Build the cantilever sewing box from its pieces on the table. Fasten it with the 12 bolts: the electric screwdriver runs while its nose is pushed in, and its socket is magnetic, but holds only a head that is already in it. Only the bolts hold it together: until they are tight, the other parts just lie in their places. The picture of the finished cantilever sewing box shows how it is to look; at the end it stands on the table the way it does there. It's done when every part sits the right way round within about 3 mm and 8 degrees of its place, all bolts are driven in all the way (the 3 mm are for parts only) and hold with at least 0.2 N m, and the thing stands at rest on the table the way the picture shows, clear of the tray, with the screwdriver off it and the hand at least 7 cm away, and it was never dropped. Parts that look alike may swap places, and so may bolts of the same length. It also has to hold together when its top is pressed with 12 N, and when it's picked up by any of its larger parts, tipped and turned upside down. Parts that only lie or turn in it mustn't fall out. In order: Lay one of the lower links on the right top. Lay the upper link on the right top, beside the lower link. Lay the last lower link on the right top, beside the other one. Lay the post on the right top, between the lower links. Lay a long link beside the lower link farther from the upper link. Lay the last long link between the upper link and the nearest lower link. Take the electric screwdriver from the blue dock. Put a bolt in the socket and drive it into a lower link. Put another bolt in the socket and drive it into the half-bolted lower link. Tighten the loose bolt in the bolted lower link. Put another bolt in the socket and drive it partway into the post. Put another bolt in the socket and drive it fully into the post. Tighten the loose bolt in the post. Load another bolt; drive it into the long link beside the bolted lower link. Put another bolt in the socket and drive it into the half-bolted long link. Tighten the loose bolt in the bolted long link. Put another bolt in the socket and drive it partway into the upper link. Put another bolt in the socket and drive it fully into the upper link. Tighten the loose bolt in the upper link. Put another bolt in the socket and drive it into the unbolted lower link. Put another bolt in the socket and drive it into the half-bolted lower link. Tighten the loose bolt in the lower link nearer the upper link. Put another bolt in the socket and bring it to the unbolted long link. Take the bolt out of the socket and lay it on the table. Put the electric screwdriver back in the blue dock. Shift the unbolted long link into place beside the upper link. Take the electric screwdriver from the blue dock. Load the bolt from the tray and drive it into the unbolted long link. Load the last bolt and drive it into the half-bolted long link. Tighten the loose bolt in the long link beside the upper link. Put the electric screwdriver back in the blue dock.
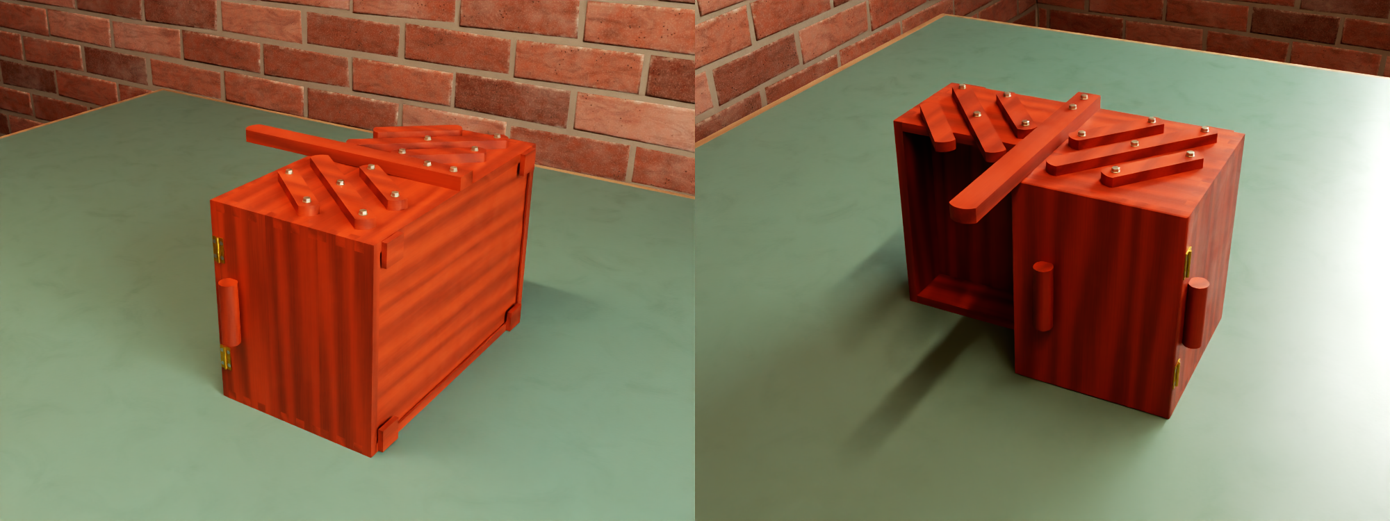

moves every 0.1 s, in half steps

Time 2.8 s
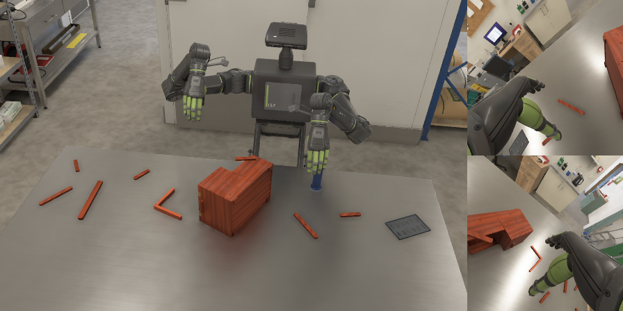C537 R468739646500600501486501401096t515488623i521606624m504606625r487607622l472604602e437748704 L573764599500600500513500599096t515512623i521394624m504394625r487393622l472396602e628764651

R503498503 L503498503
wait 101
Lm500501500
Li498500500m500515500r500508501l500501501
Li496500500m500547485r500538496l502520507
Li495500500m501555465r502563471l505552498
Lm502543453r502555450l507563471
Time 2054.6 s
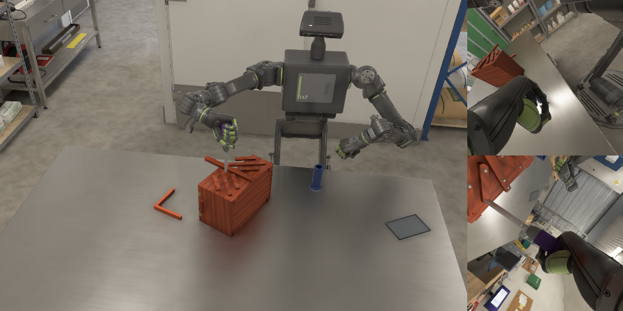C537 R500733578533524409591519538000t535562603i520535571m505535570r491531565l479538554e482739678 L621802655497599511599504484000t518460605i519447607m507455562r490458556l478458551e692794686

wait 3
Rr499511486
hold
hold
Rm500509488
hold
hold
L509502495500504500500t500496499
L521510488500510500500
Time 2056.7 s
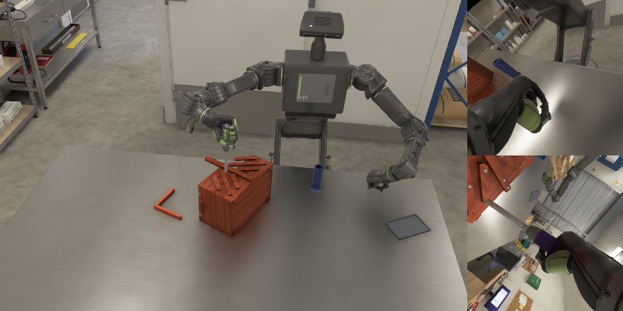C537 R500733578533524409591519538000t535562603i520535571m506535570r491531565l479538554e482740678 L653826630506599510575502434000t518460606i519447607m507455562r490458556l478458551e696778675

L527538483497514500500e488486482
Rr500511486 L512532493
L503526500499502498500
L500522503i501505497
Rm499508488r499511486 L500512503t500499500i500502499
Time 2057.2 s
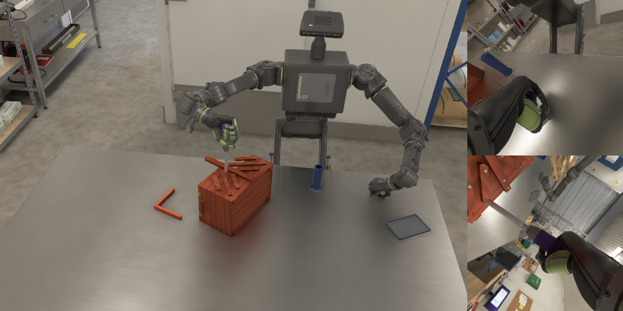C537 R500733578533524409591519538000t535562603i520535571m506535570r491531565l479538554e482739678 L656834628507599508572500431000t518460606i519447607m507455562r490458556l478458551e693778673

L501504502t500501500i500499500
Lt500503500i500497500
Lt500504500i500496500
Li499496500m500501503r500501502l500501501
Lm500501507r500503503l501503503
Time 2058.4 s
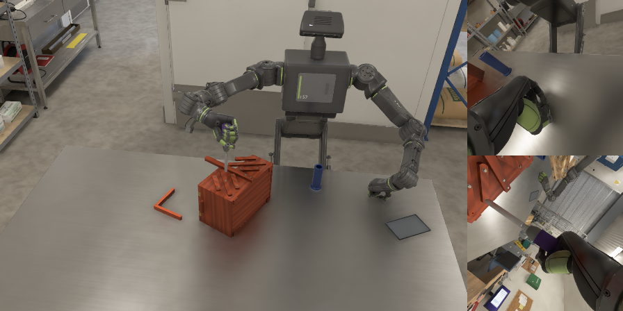C537 R500733578533524409591519538000t535562603i520535571m505535570r491531565l479538554e482739678 L656834628507599508572500431000t518465607i518441608m506457573r490460564l479461558e693778673

Lm500499502r500500502
Lr500500502l500500502
hold
hold
Rr499511486
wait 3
Rm501508488 L500496503
hold
L501488502500496500500
L501474502498490501500
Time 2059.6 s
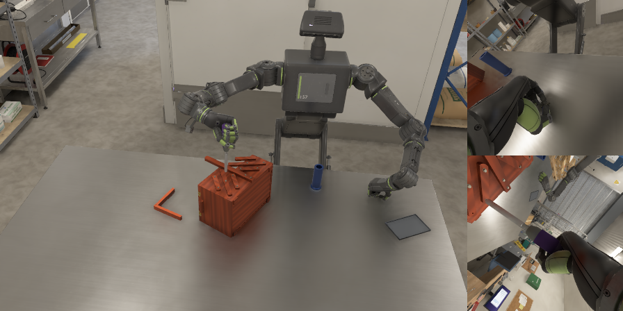C537 R500733578533524409591519538000t535562603i520535571m506535570r491531565l479538554e482739678 L656833628507599508573500432001t518465607i518441608m506456574r490460566l479461559e694778673

L503470503497476503500
Rm500508488 L505480506495452504500
L508488506495432504500e555496553
L508494506494426505500
L507496505494424505500
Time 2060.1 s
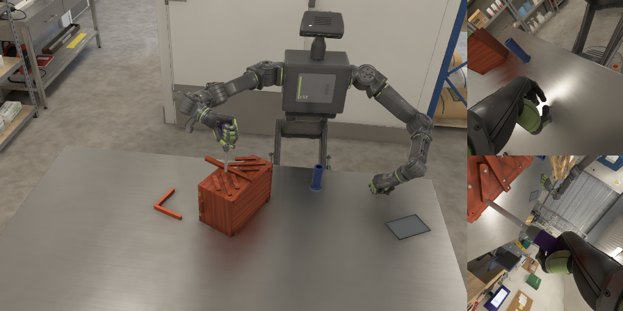C537 R500733578533524409591519538000t535562603i520535571m506535570r491531565l479538554e482740678 L656829629501600506596500471001t518465607i518441608m506456574r490460566l479461559e705777684

L505496506494424505500
L505498506495426507500
Rm499508488 L507498505495426507500
Rl501500501 L507500505495426507500
Rr500511486 L506500508495426507500
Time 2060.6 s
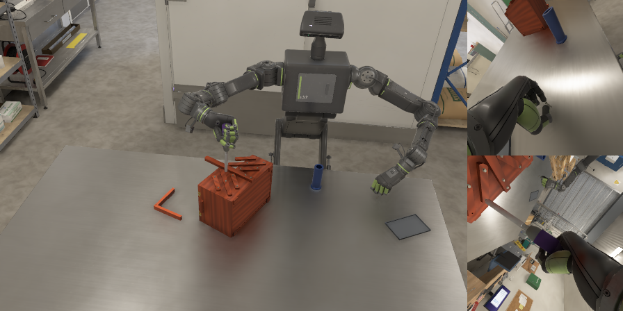C537 R500733578533524409591519538000t535562603i520535571m505535570r491531565l479538554e482739678 L657829629495600501594505533001t518465607i518441608m506456574r490460566l479461559e717771702

L505498509498428507500
L504498507499432508500
L502498506499434508500e511488529
L502498506500436510500e503514532
L504498505502432512500
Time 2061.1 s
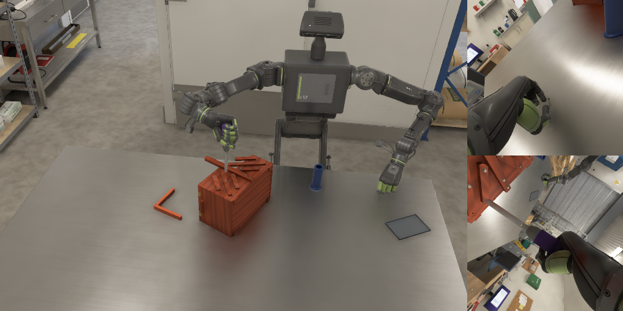C537 R500733578533524409591519538000t535562603i520535571m505535570r491531565l479538555e482739677 L658829631489599494550511586001t518465607i518441608m506456574r490460566l479461559e722766712

Rr499511486 L505498506503430513500
Rm500508488 L505498503503428513500e480558527
L507498505503424513500
Rl501500500 L507498505504424515500
L507500505504426515500
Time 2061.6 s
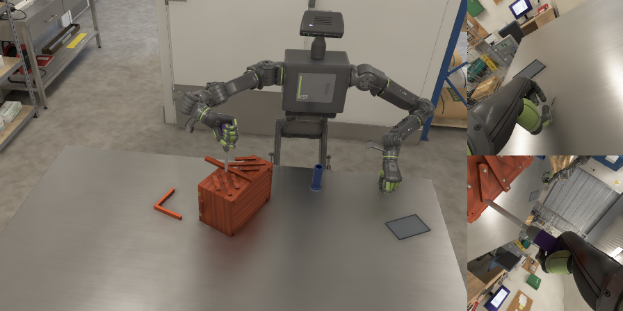C537 R500733579533524409591519538000t535562603i520535571m505535570r491531565l479538555e482739677 L659828631482597487484510598001t518465607i518441608m506456574r490460566l479461559e716781719

L505500506504428515500
L505500506505434512500
L504500505505442512500
Rr498511486 L501500504505456509500e459542482
L501500504504468505500
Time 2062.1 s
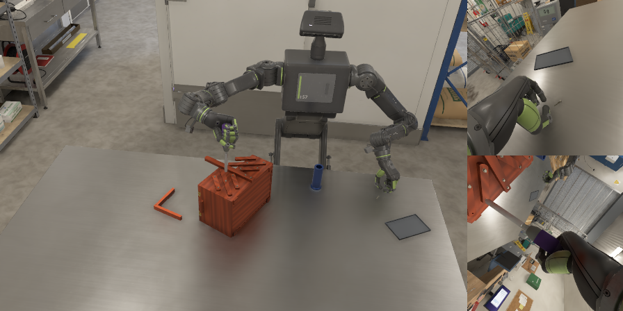C537 R500733578533524409591519538000t535562603i520535571m505535570r491531565l479538555e482739677 L660828632479596480435502576001t518465607i518441608m506456574r490460566l479461559e703798718

L501500502503484503500
Rm501508487
L501498502500500500500
hold
hold
hold
Rr499511487
Rm500508488
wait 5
Rm499509488
hold
hold
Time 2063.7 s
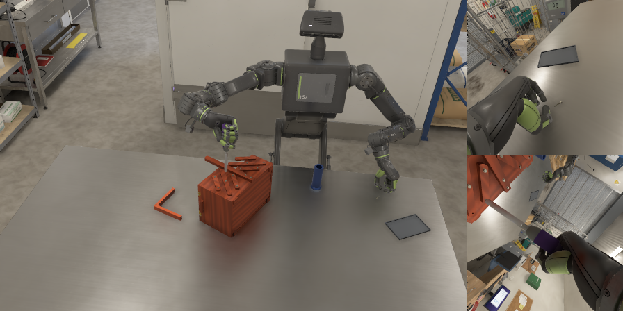C537 R500733578533524409591519538000t535562603i520535571m505535570r491531565l479538555e482739677 L660829632480596479428500569001t518465607i518441608m506456574r490460566l479461559e701800717

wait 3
Ri502511484r500511487l500501499
hold
Rm500508488
Rl501500500
hold
hold
Rr499511486
hold
hold
Rl501499500
hold
hold
Rm501508488
Rr498511487
hold
Rl501500501
hold
hold
Rm500508488l500501500
hold
hold
Rl501500500
Rm499508488
Rr499511486 L500500500500498500500
L497502500
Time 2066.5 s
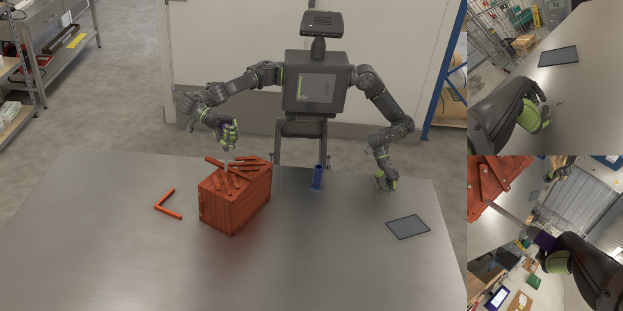C537 R500733578533524409591519538000t535562603i520535571m505535570r491531565l479538555e482739677 L660829632480596479427500569001t518465607i518441608m506456574r490460566l479461559e701801717

L496502498499498498500
L495502497499496498500
L495504497499496498500
L496504495499496498500
L495504494499496498500
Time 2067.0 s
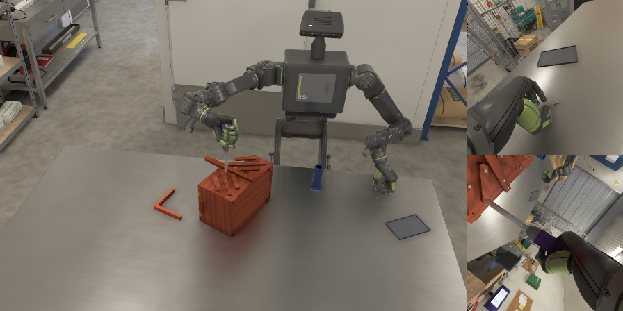C537 R500733578533524409591519538000t535562603i520535571m505535570r491531565l479538555e482739677 L659830630482596477425502566001t518465607i518441608m506456574r490460566l479461559e698803715

Rm500508488 L493506495499496498500
L493506495497496500500
L495504497497496500500
Rr500511486 L495504497499498498500
L495506497499498498500
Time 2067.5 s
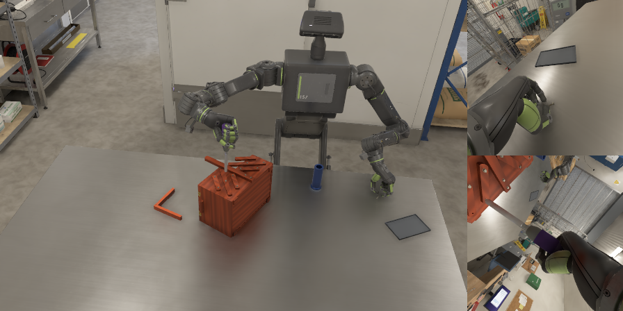C537 R500733578533524409591519538000t535562603i520535571m505535570r491531565l479538555e482739678 L657832629484596475423504564001t518465607i518441608m506456574r490460566l479461559e695805714

L496506495499496498500
L497506497499498498500
L500508500
L503508503
Rm501508488 L501504502
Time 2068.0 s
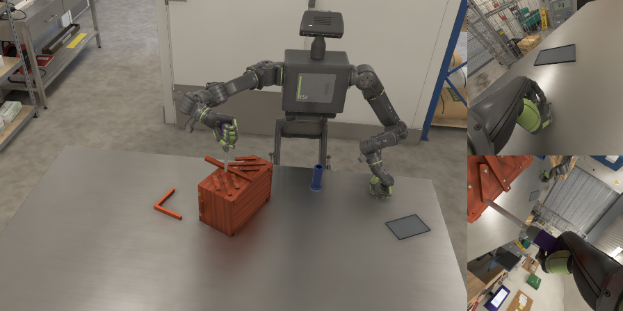C537 R500733578533524409591519538000t535562603i520535571m505535570r491531565l479538555e482739678 L656834628485596475422505563001t518465607i518441608m506456574r490460566l479461559e693806714

Rr499511487 L501502502
Rl501499500 L501502502
L501504502
L501498502
hold
Rm500508488
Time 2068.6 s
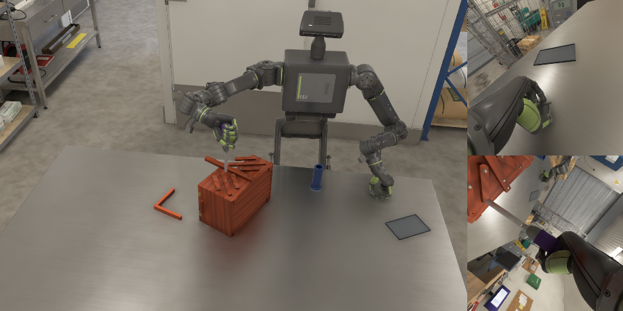C537 R500733578533524409591519538000t535562603i520535571m506535570r491531565l479537555e482739677 L656835628485596475422505563001t518464607i518441608m506456574r490460566l479461559e693806714

Rr498511486l500501500
hold
Rm499508488
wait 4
L501500502
L501502502t500498500i500502500
Lt500498499i500503499m500500499
Rr499511487 L503504503t500495497i501505497m500500497r500500498l500500498
Lt500493496i501507496r500500497
